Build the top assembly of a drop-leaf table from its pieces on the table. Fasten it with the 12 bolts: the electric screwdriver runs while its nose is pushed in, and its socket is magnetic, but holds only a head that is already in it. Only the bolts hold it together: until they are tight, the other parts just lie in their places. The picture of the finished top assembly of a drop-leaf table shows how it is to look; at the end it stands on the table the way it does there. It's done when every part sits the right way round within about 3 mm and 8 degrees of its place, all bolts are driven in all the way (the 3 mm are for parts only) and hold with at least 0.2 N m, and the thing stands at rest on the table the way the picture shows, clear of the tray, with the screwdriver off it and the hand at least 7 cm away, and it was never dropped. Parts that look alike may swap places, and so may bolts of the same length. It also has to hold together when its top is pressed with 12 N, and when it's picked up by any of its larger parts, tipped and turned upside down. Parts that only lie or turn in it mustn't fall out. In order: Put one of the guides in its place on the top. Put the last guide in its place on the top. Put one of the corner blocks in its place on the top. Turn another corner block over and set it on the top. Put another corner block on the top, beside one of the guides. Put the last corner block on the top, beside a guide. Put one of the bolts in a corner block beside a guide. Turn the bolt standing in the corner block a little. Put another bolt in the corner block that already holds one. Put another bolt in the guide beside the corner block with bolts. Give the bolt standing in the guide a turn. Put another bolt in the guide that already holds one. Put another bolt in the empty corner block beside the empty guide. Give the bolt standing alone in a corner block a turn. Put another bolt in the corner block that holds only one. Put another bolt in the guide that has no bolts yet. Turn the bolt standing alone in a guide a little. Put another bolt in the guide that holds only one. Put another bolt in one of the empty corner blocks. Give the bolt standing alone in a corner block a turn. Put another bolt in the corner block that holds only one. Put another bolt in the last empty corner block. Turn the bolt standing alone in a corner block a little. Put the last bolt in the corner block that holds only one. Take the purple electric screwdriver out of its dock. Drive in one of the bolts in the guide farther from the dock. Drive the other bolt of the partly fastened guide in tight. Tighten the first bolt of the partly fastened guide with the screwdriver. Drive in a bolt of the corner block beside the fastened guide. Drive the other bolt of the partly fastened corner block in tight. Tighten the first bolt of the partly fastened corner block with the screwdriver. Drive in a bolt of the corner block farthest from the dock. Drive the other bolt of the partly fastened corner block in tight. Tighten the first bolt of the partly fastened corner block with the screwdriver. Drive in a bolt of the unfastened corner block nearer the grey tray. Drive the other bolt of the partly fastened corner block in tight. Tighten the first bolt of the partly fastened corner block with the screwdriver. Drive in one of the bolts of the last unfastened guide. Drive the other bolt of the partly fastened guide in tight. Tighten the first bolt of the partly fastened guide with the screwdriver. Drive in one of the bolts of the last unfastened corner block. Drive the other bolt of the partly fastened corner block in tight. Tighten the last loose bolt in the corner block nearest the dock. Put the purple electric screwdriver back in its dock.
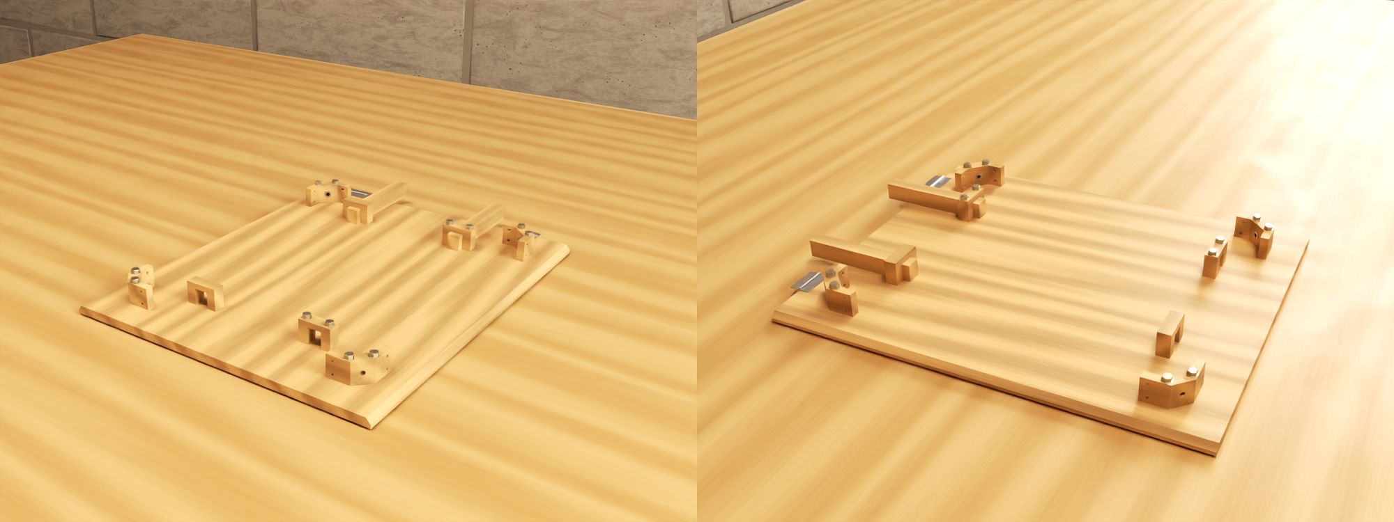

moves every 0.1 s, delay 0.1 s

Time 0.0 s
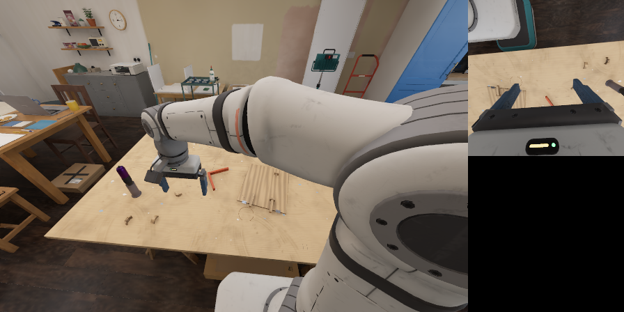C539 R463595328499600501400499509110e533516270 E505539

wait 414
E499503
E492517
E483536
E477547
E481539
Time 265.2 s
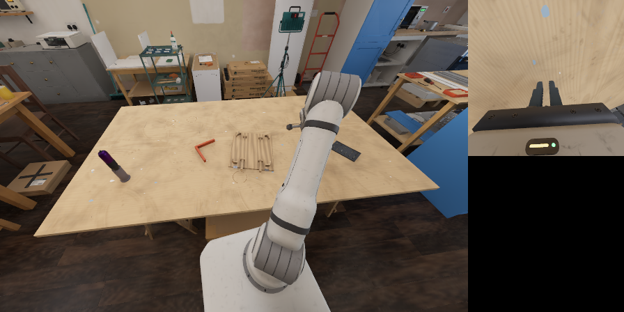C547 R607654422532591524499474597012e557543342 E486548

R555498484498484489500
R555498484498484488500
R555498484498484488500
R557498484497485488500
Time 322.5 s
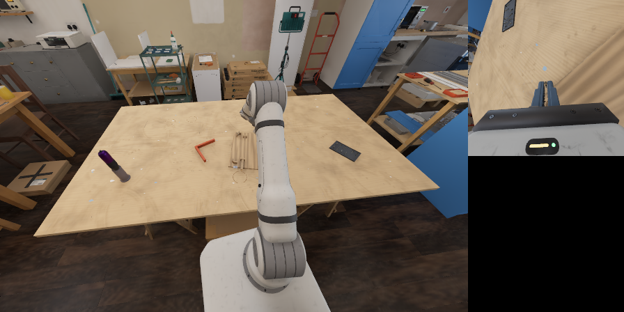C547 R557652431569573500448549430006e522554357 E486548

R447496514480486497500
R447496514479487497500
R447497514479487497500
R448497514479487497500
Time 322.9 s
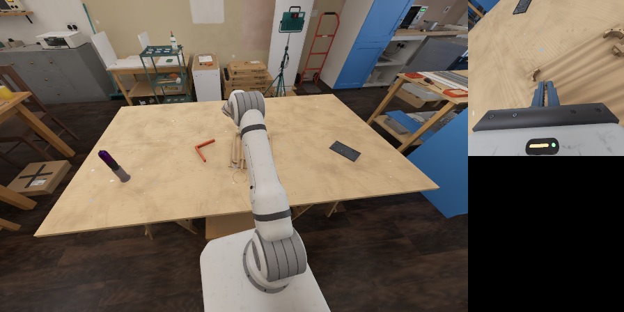C547 R535650437572569493466527410006e509565362 E486548

R452499513482488498500
R459502511484491498500
R473507508489494499500
R485513505493496499500
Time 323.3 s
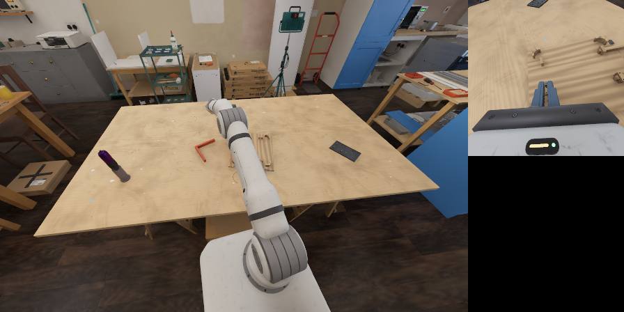C547 R515650443576564488482503402006e498582367 E486548

R494511502
hold
R500501500
hold
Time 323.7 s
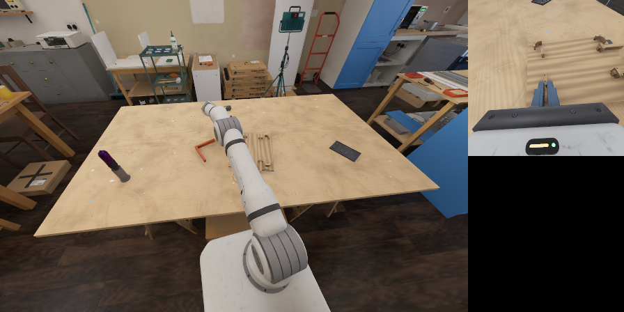C547 R511654444577562486485497401006e495591368 E486548

hold
hold
hold
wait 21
R503499499500499500500
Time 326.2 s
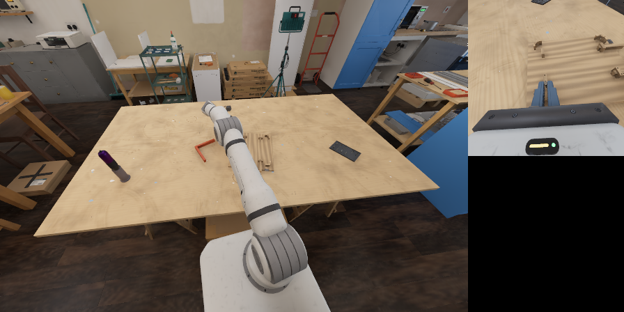C547 R511654444577562486485497401006e495591368 E486548

R507499499501499500500
R509499499501499501500
R509499499501498501500
R508499499
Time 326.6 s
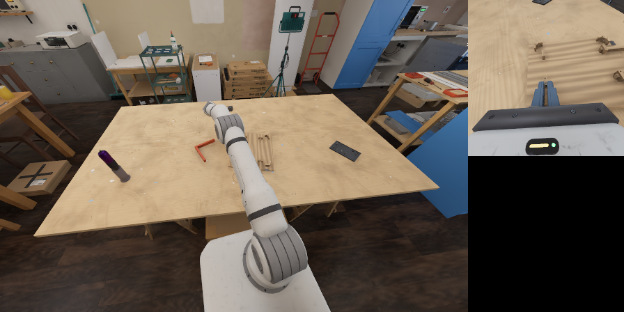C547 R514654444577563488486498401006e496587368 E486548

R506499499501499500500
R503501500
R501502500
hold
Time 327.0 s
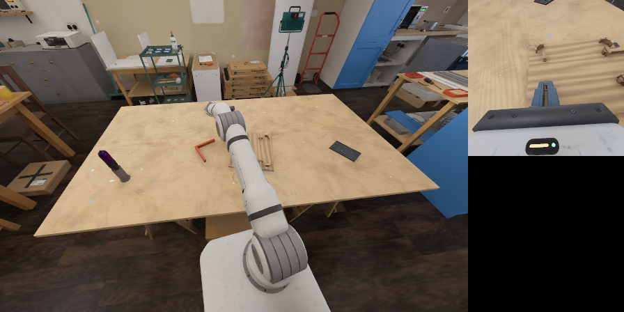C547 R516654444577563490488499401006e498584367 E486548

R500502500
R500502500
R500503500
R500502500
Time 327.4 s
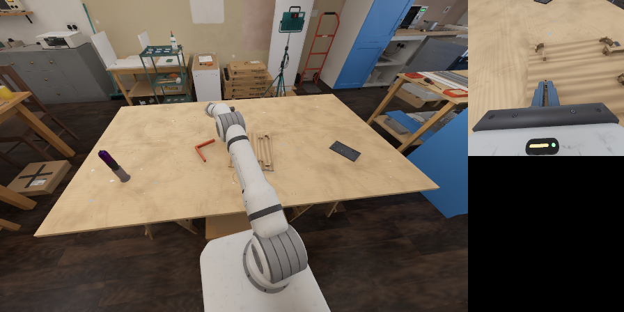C547 R516655444577563490488499401006e498585367 E486548

R500502500
R500502500
R501503500
hold
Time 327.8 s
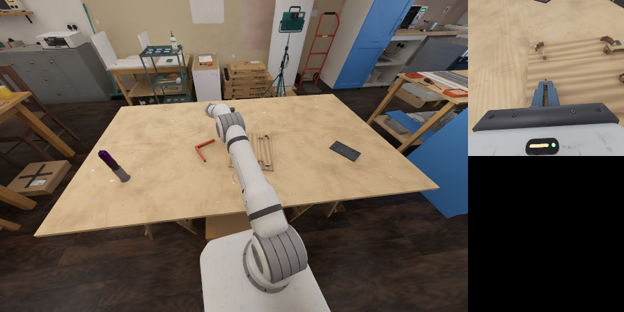C547 R516656444577563490488499401006e498585368 E486548

hold
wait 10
R500502499
R500504499
R500506500
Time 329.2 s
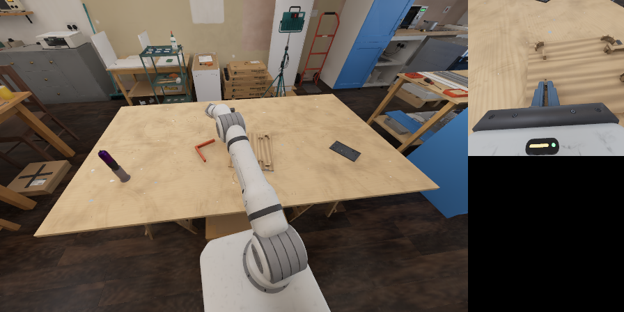C547 R516656444577563490488499401006e498585368 E486548

R500506500500500500515
R500504500500500500507
hold
hold
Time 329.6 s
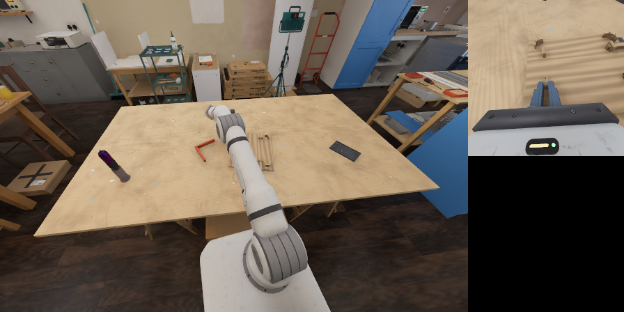C547 R516659444577563490488499401013e497587368 E486548

hold
hold
R500499500
R500495500
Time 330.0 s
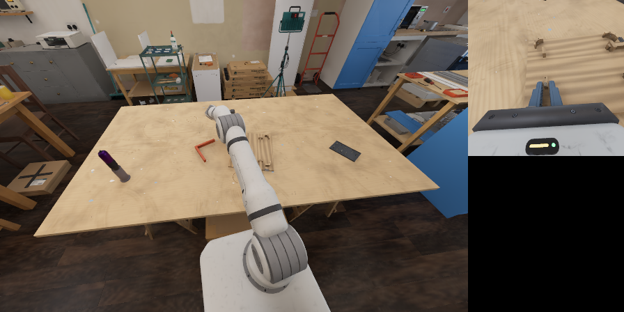C547 R516659444577563490488499401013e497587368 E486548

R500491500
R500489500501500503500
R500491500501500506500
R500494500502500511500
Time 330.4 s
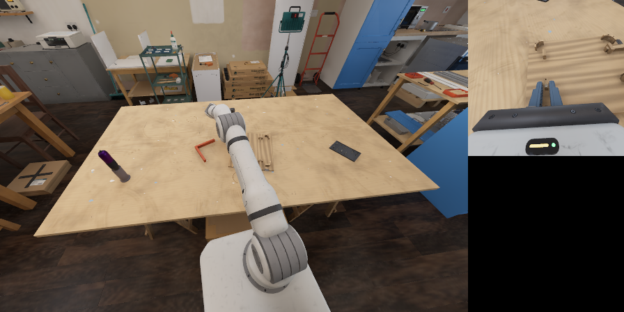C547 R516656444576564490488499401013e498585367 E486548

R499499499502500516500
R499500499502500518500
R499500500502500519500
R499500501502500519500
